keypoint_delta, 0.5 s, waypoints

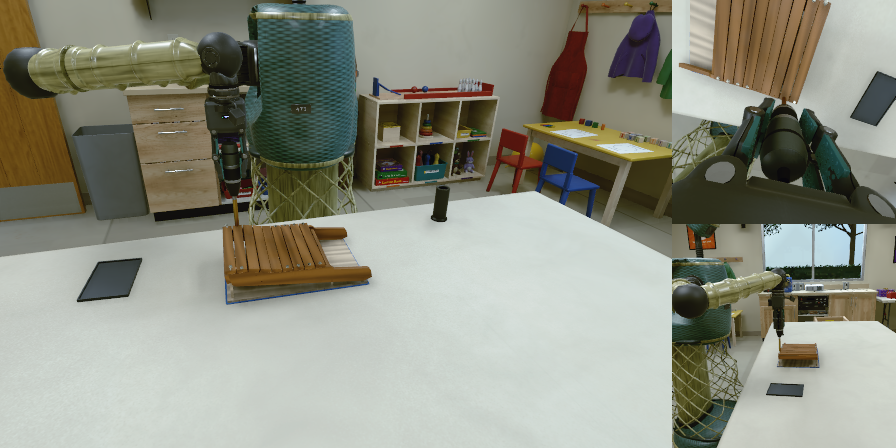R -228 297 870, 0 100 0, -97 0 -25, 35. Base. Camera 517, 1 45 89, 100 -2 0

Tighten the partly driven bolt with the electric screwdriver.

R500504500490499497510499502 B500500500
